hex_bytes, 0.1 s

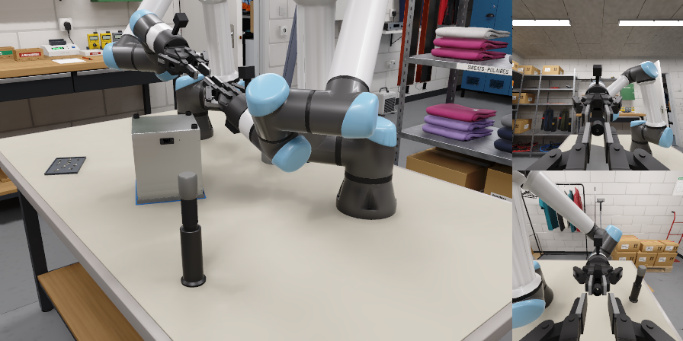R -137 169 1123, 58 33 -74, -78 -1 -62, 27. L -94 194 1068, -58 -34 74, 79 0 61, 16. Camera 1275, 0 35 94, 100 0 0

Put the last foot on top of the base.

807800836800800800ADF800800801800800800FFF
